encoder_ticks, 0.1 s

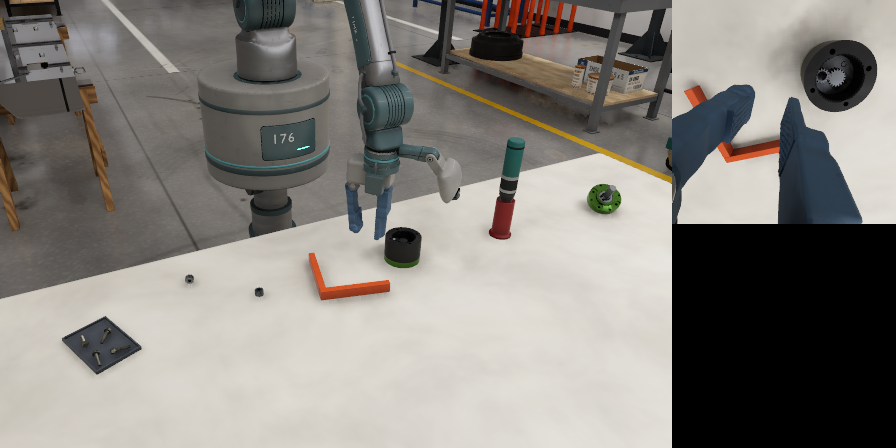R joints 0 52 100 -2 29 49, 587 0 80, -1 -1 -100, 73 68 -2, 30. Torso joints 255. Base. Camera 1380 -499 635, -77 40 -50, 46 89 1
2043,2637,3183,2028,2379,2603,30,255,0,0,2048

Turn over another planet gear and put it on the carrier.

2103,2638,3194,2068,2345,2611,30,255,0,0,2048
